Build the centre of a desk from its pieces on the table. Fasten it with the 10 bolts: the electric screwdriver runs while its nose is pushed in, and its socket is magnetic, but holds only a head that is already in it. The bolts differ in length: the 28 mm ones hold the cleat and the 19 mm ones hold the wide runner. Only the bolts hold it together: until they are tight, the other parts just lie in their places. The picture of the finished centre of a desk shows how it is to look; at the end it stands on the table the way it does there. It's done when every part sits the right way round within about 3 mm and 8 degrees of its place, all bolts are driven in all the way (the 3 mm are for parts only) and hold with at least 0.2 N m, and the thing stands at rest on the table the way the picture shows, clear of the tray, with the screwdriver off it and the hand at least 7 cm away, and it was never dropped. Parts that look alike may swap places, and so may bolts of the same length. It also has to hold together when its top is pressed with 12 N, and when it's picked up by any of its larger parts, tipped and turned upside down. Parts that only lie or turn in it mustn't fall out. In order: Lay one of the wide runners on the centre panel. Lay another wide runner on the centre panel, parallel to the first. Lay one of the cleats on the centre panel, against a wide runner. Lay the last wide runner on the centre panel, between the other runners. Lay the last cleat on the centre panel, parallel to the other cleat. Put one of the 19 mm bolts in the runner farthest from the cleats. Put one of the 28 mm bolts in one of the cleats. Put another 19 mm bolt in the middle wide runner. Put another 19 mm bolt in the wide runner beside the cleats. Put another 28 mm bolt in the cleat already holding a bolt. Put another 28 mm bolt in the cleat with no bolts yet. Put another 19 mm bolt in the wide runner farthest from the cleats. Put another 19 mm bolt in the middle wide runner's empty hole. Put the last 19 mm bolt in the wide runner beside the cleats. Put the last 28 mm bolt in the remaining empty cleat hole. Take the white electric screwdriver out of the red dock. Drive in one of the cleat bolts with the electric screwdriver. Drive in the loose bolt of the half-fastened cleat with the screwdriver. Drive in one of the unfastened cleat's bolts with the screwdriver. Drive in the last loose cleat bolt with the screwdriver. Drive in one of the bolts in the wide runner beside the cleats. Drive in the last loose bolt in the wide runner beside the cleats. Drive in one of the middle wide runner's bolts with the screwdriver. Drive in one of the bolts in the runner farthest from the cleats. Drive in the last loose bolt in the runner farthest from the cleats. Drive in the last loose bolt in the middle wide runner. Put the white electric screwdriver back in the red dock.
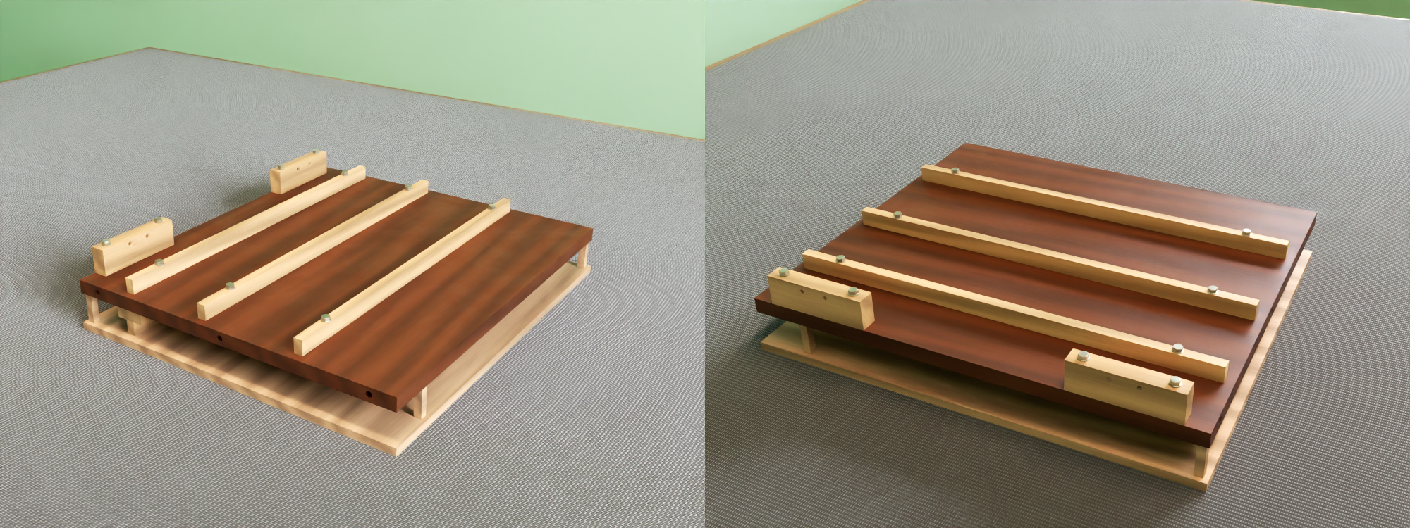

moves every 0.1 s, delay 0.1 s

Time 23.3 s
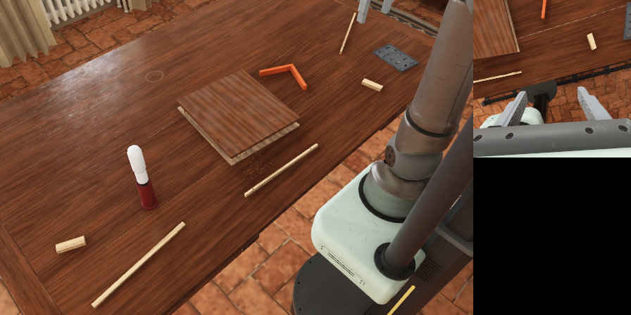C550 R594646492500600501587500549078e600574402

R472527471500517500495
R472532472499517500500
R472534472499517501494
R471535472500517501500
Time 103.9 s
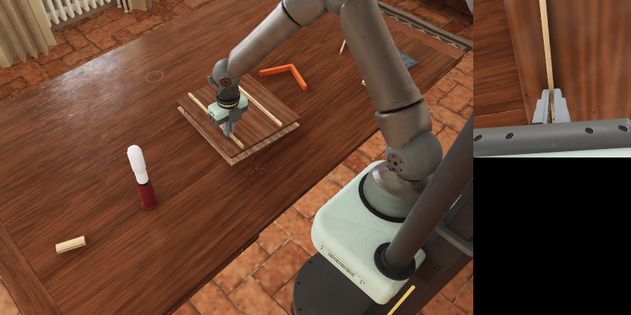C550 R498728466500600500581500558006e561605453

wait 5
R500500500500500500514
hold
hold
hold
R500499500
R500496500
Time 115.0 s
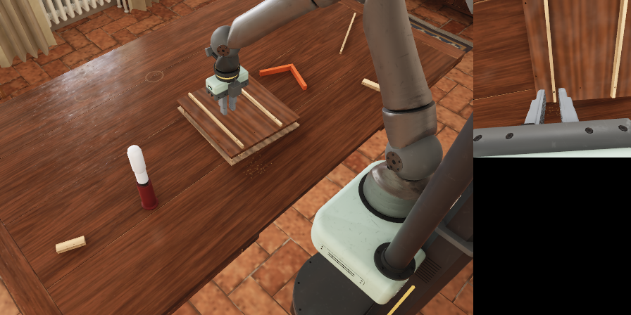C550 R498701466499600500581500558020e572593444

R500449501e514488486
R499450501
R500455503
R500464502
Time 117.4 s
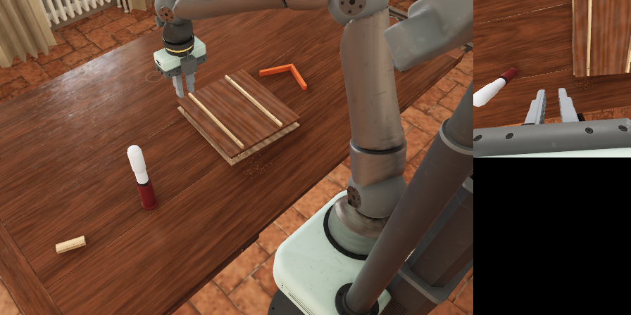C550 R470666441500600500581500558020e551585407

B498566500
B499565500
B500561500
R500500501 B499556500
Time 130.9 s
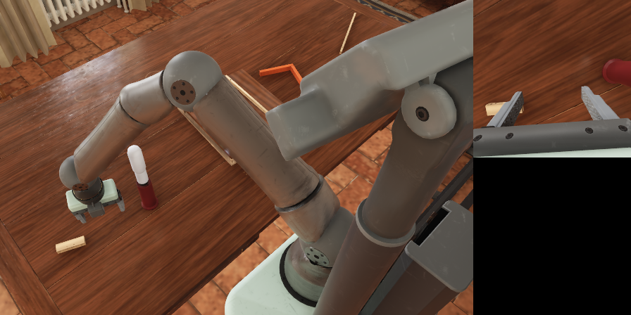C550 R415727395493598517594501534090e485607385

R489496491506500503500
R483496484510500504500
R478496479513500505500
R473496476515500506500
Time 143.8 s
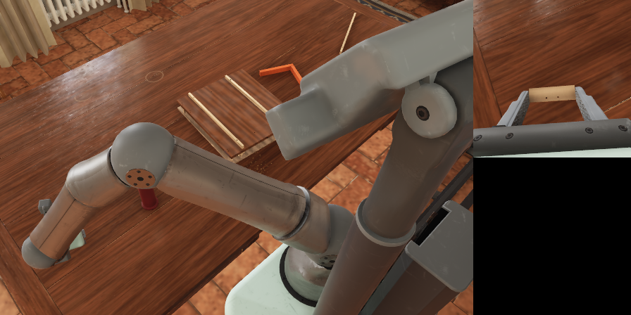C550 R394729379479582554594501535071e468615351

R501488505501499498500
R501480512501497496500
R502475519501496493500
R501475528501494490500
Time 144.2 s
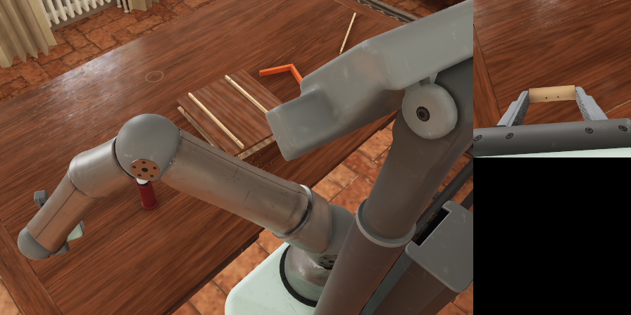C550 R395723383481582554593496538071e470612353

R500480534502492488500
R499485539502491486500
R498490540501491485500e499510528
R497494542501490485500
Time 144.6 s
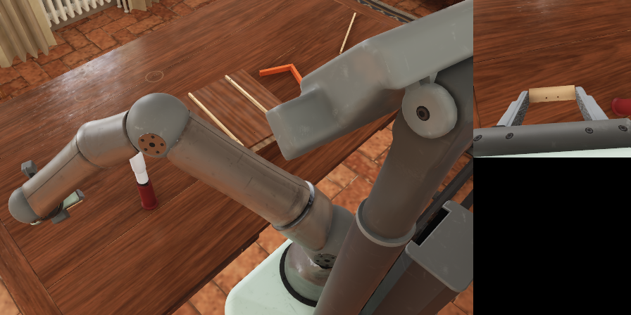C550 R395715398491584554585478548071e473611363

R498496543501490485500
R501497541501490485500
R505498539500490485500
R509498537499490485500
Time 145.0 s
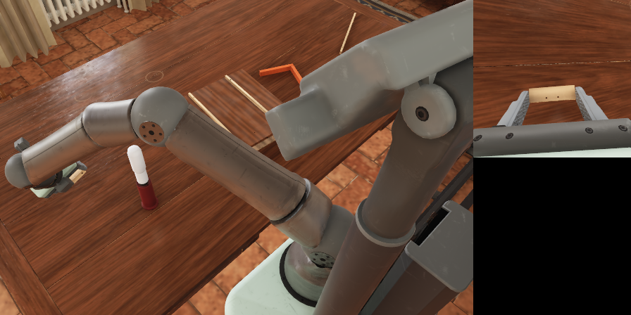C550 R395713417502584554569460560071e471617374

R513497536499489485500
R516498535499490485500
R519498534499490485500
R520500533499490484500
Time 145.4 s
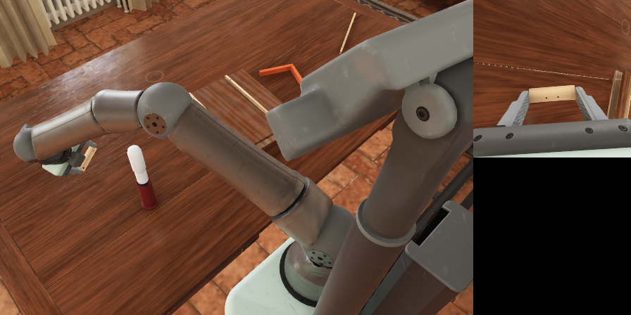C550 R402712433514584553547447571071e472622382

R519499533498490484500e503511519
R518499533497490485500
R519501532497491485500
R521501531497491485500
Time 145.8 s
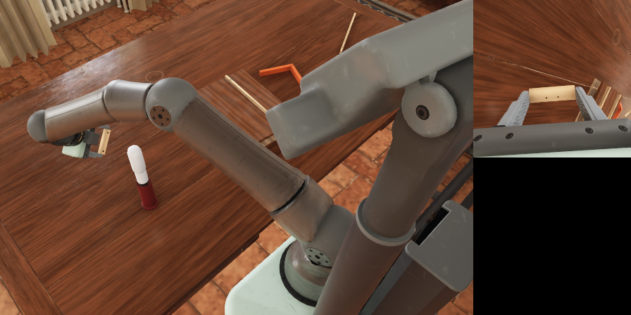C550 R411711447525581553522442579071e474626390

R525500530496491485500
R527498529496491485500
R527499528495491485500
R528500527495491484500
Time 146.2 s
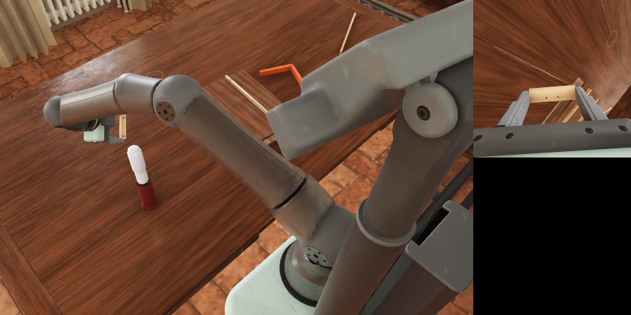C550 R422711461536577552497445584071e476629396

R528499526495491485500
R528499526494491485500
R529500527494492485500
R530502528494492485500e509509516
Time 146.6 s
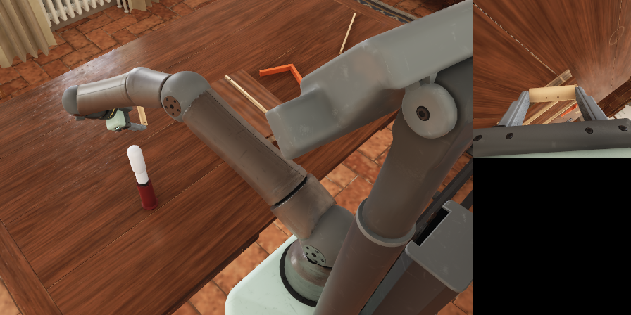C550 R435711472547572551473457586071e479631402

R530502527493492485500
R530502527493492485500
R528500527493493485500
R527502526492493486500
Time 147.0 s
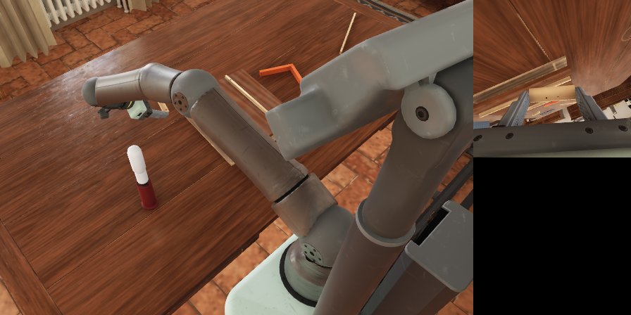C550 R450712486558565549453478585071e483637410

R527505525492493486500
R525508520494494488500
R519514515495496491500
R513517510497497494500
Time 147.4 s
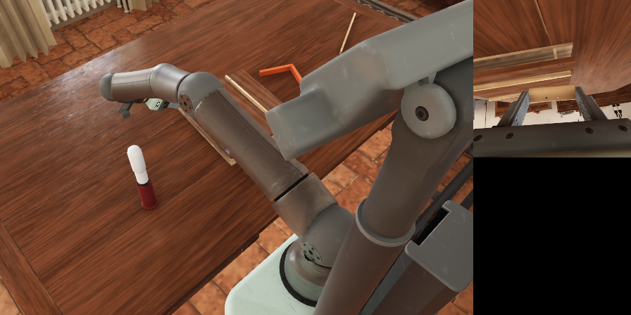C550 R460715494564560548444495583071e485641413

R507519506499499497500
R503517502499500499500
R500513501
R500508500
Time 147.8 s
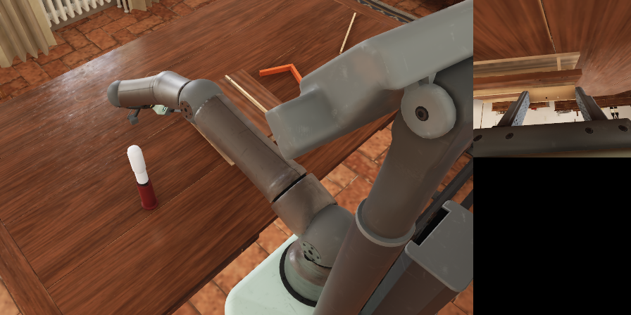C550 R463723497566558547442500582071e485649415

R500503500
R500501500
hold
hold
hold
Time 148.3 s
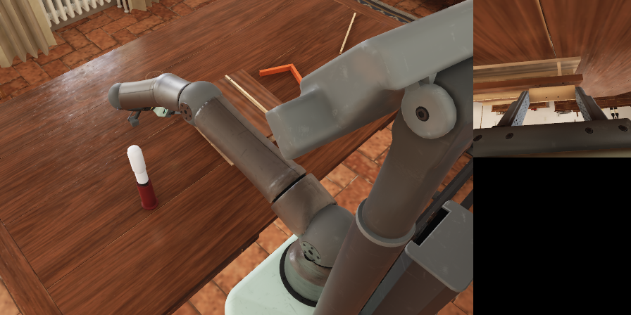C550 R463724497566558547442499582071e485649416

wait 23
R500500501
R500501501500500499500
hold
R500501500
R501501500
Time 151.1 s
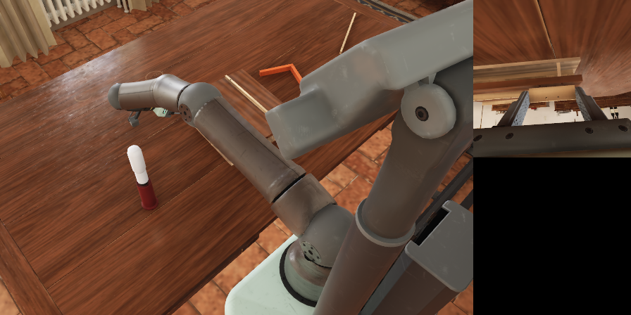C550 R463724497567558547442500582071e484650416

hold
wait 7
R500501500
hold
hold
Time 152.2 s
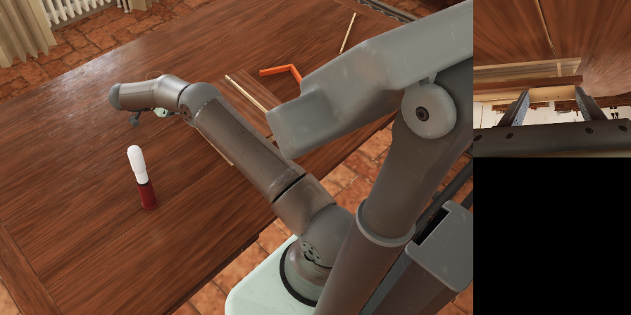C550 R463725497567558547442500582071e484650416

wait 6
R499500499
hold
R499501499
hold
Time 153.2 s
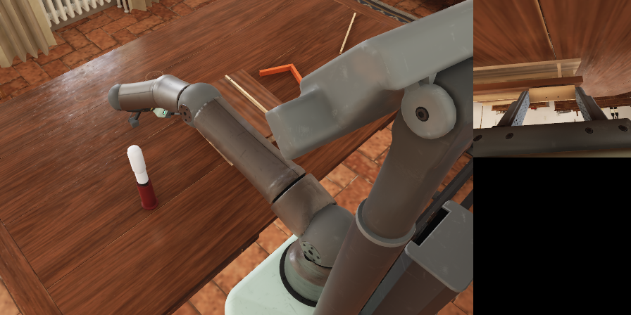C550 R463725497567558547442500582071e484650416

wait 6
R500499500
R500498501
hold
hold
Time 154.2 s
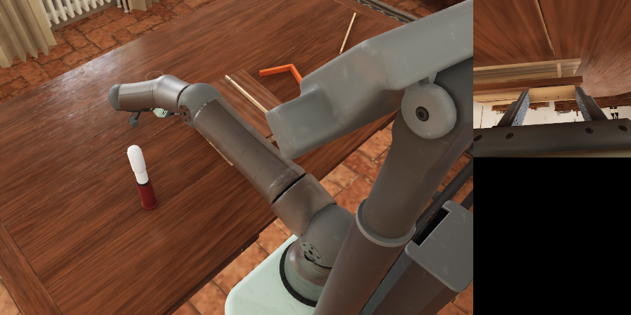C550 R463725497567558547442500582071e484650415

hold
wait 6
R501501499
R501502499
R501502500
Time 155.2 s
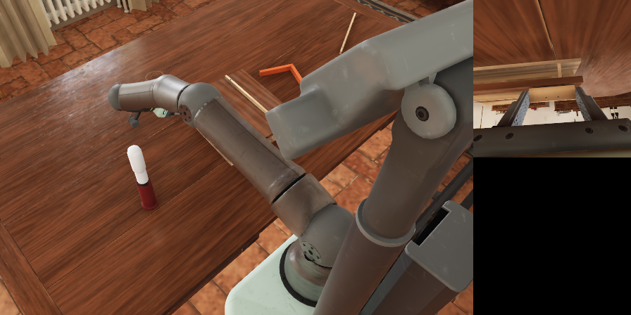C550 R463725496567558547442500582071e484650415

R501502500
R500502500
R500501500
hold
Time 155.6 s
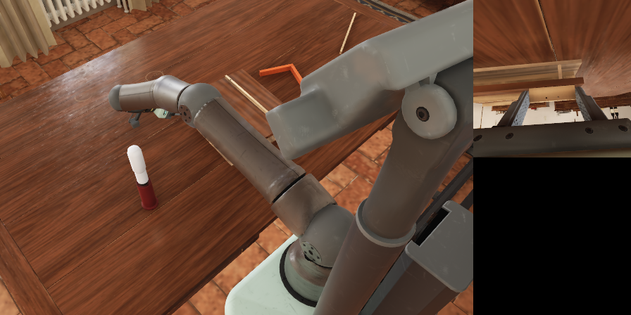C550 R463726497567558547442500582071e484650416

hold
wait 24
R500500500500500500514
hold
hold
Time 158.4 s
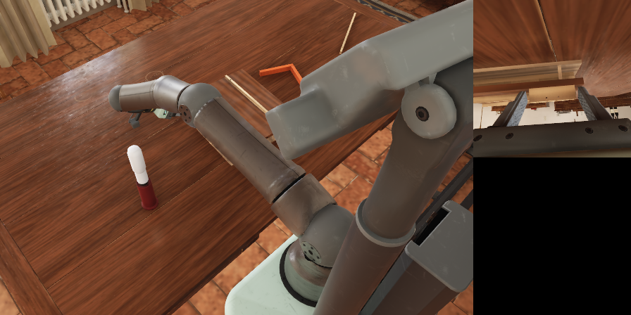C550 R463726497567558547442500582085e484650416

hold
R500499500
R499496500
R497490498
R495483496
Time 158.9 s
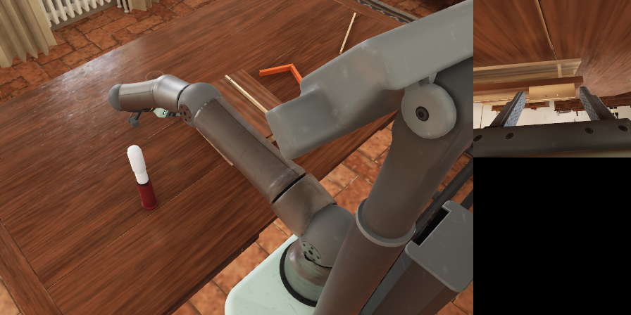C550 R462724496567558547442500582085e484649415

R495479495
R496480497
R498486498e503492500
hold
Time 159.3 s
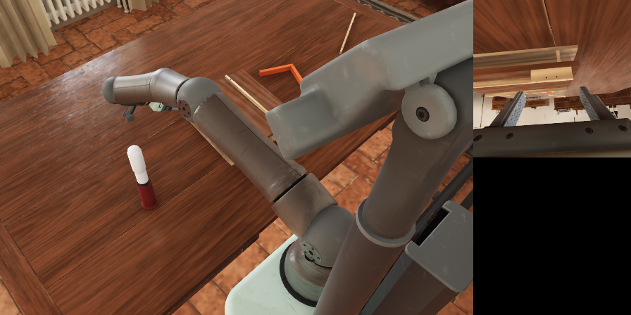C550 R461715495566558547442500582085e485644414

R500499500
hold
hold
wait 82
B500495500
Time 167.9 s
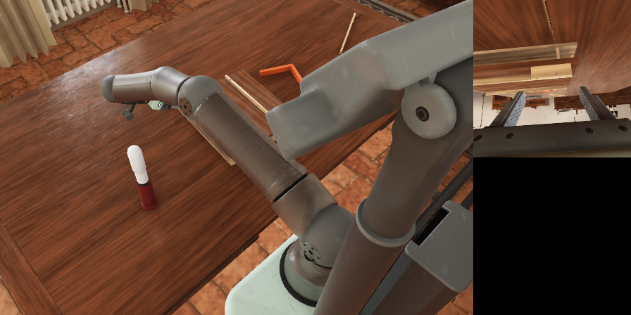C550 R461715495567558547442500582085e485644414

B500485500
B500474501
B501464501
B501455501
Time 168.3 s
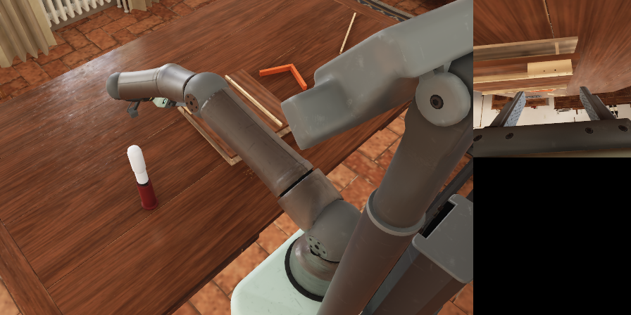C550 R465715499567558547442500582085e489644418

B500447501
B501442501
B501438501
B500436501
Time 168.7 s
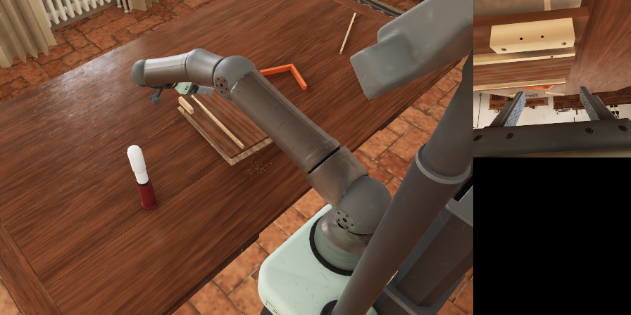C550 R481715514566558548442500581085e506644433

B501435501
B501436501
B500439501
B501443501
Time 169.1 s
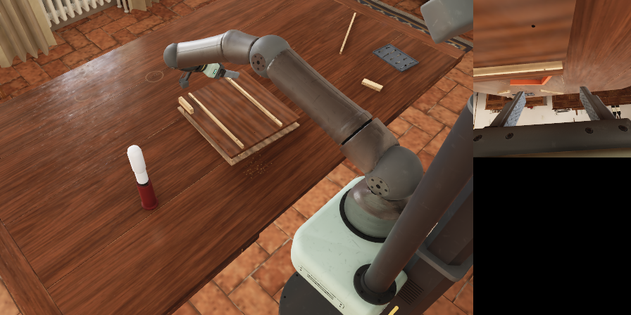C550 R502715533566558548442500581085e527644452

B501450501
B500458501
B500466501
B500476501
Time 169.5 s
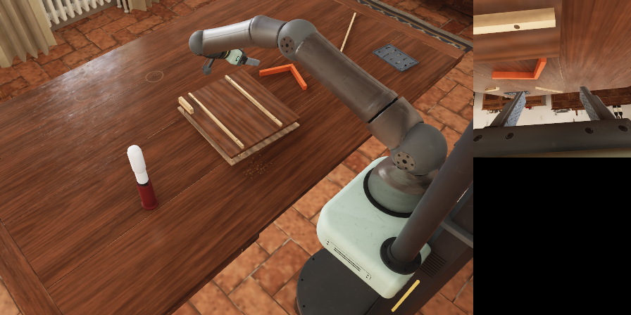C550 R519715548566558548441500581085e544644467

B500487500
hold
hold
hold
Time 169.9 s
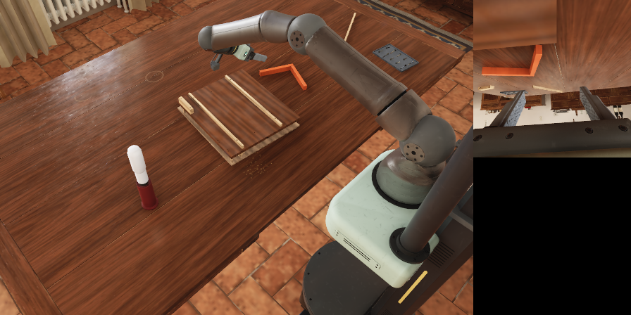C550 R524715552566558548441500581085e549644472

hold
hold
hold
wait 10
R500500500500500500497
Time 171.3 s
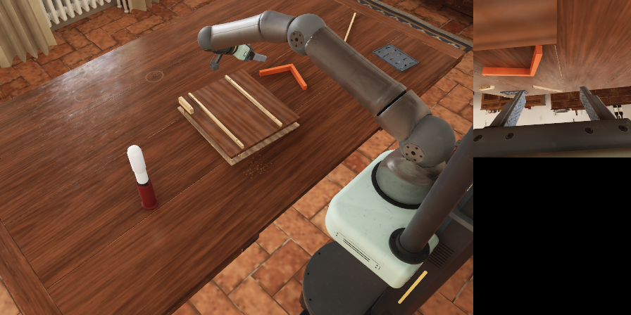C550 R524715552566558548441500581085e549644472

R502499501501501501507
R505498502502503503493
R510497505504505506500
R515496508507506509493
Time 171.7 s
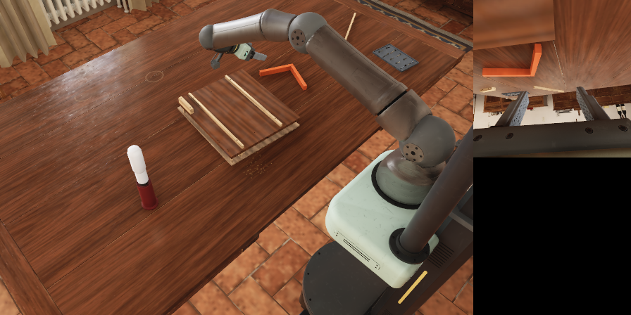C550 R525715553566559547444496583075e550643472

R519495510508508511500
R521495511508510512495
R522497512509510513500
R522498511509510513500
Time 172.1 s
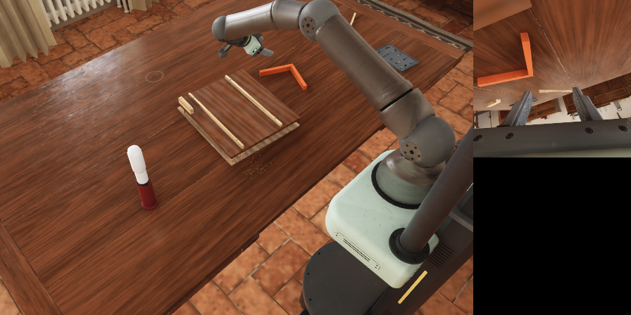C550 R534713558561563547458476587063e556636474

R522499510508511512500
R522500511508511512495
R522499512508511512500
R523499511507512512500
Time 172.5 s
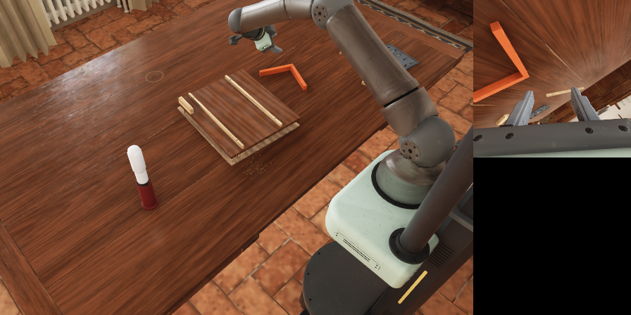C550 R545712563556569546482456588058e564628477

R522500510507512513500
R521501511507512512495
R520501512507512512500e517494506
R520501512507512512497
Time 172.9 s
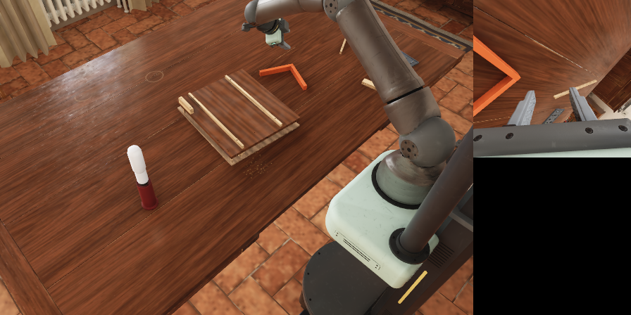C550 R554713567552573544504446584053e570625478

R521501512507512512500
R521502512507512512500
R522501512506513512500
R523500511506513512495
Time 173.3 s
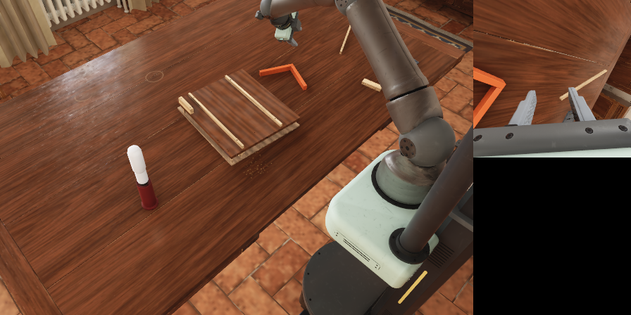C550 R565713573545578542534441573050e578623481

R522500511506513511500
R521500511505513511500
R521501512505513512500
R522501512505513511495
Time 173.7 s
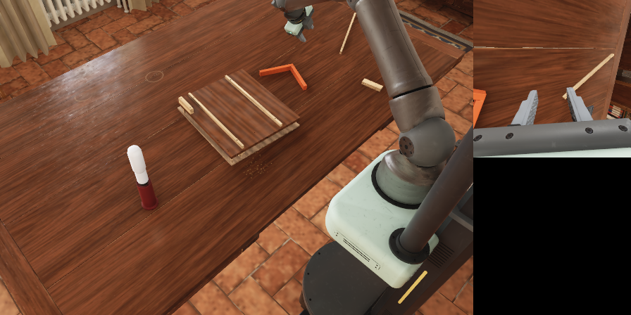C550 R573713577541582541555442560045e583622482

R521501511505514511500
R521502511505514511497
R522501511504514511500e519502506
R520501511504514511500
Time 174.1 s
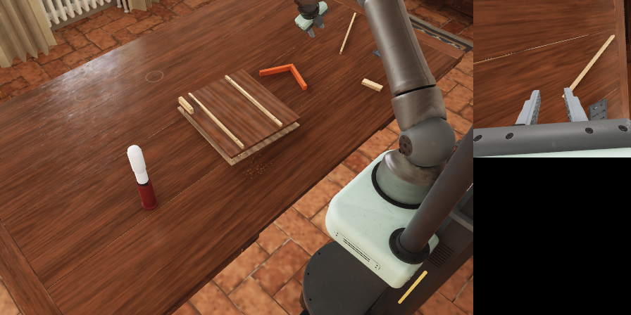C550 R583714582535585539576449542037e590622484

R520501510504514511500
R521502510504514511495
R523501511503515511500
R522500511503515511497
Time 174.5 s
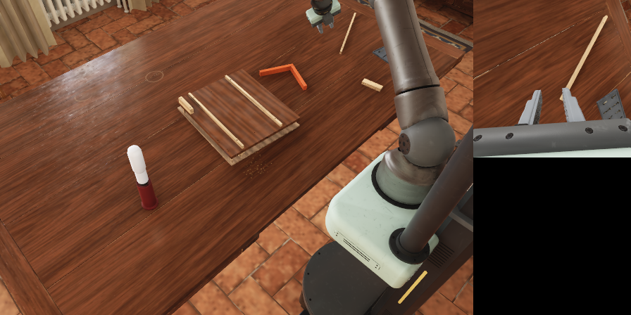C550 R592715587529588538590462520032e597623487

R520499511503515511500
R520500510502515510500
R521503511502515510500
R522505511502515510500
